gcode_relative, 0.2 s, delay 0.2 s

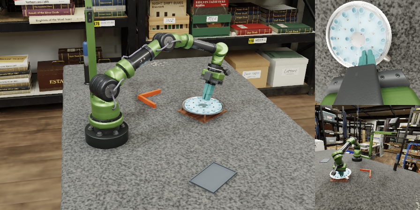R 472 189 813, -30 -20 -93, -56 83 0, 6. Camera -90 -1337 1534, 19 88 -43, 98 -21 1

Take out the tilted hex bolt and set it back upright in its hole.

G91 G1 X-2.9 Y0.6 Z3.2 A0.0 B0.0 C0.0 S6.4
